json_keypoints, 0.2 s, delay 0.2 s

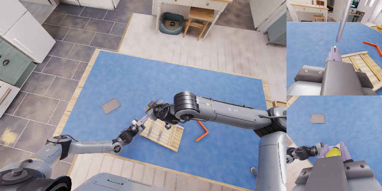R 377 15 332, 27 42 -87, 84 -54 1, 37. L 361 12 138, 81 -52 -27, -54 -84 0, 2. Base. Camera 215 12 931, 35 8 -93, 21 -98 0
{"right": {"points": [343.9, -35.3, 436.4, 352.8, 30.2, 332.2, 400.7, -0.7, 332.5]}, "left": {"points": [263.5, 74.3, 169.9, 355.1, 3.0, 137.6, 366.9, 21.4, 137.6]}, "base": [0.0, 0.0, 0.000]}

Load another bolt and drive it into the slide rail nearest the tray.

{"right": {"points": [344.0, -35.3, 437.2, 368.3, 20.1, 333.1, 385.3, 9.2, 333.3]}, "left": {"points": [261.5, 73.1, 187.7, 353.5, 2.5, 155.3, 364.4, 19.6, 155.4]}}
